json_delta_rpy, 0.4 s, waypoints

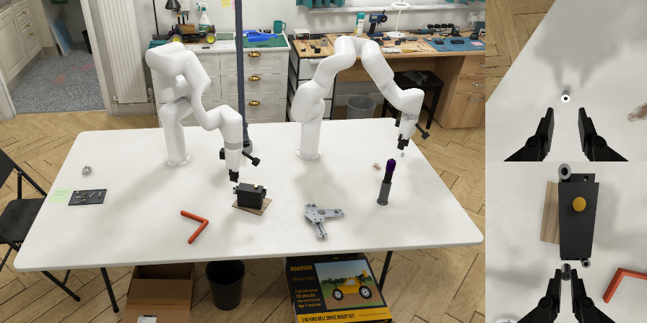R 395 -57 902, 0 0 -100, 95 -31 0, 14. L 116 782 835, 0 0 -100, 67 -74 0, 35. Camera 1769 -90 1938, -82 4 -58, 6 100 -2

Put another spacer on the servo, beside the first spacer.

{"right": {"position": {"x": 1.4, "y": -0.3, "z": -7.0}, "rotation": {"roll": 0.4, "pitch": -0.4, "yaw": 0.0}, "grip": 0.07}}
